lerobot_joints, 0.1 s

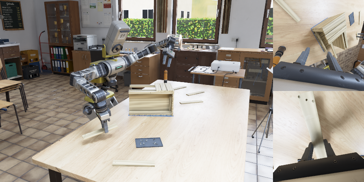R joints 111 81 -121 58 -72 87 104, 369 -609 80, 1 19 -98, -78 61 11, 35. L joints 123 52 -99 88 -48 90 23, 446 196 319, -1 -47 -88, -30 -84 45, 58. Torso joints 310. Base. Camera 1053 -1594 662, -42 86 -29, 90 44 0
{"right_j1.pos": 111.3, "right_j2.pos": 81.0, "right_j3.pos": -121.3, "right_j4.pos": 58.4, "right_j5.pos": -71.6, "right_j6.pos": 87.1, "right_j7.pos": 103.7, "right_grip.pos": 32, "left_j1.pos": 122.6, "left_j2.pos": 51.8, "left_j3.pos": -98.6, "left_j4.pos": 87.6, "left_j5.pos": -48.2, "left_j6.pos": 90.3, "left_j7.pos": 23.5, "left_grip.pos": 53, "t1.pos": 310.2, "forward.pos": 0.0, "left.pos": 0.0, "turn_left.pos": 0.0}

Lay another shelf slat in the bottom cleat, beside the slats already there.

{"right_j1.pos": 113.2, "right_j2.pos": 83.4, "right_j3.pos": -118.3, "right_j4.pos": 66.0, "right_j5.pos": -68.6, "right_j6.pos": 91.4, "right_j7.pos": 100.1, "right_grip.pos": 23, "left_j1.pos": 119.4, "left_j2.pos": 53.7, "left_j3.pos": -96.7, "left_j4.pos": 87.6, "left_j5.pos": -42.4, "left_j6.pos": 84.4, "left_j7.pos": 24.5, "left_grip.pos": 53, "t1.pos": 313.7, "forward.pos": -0.3, "left.pos": -0.1, "turn_left.pos": 0.0}
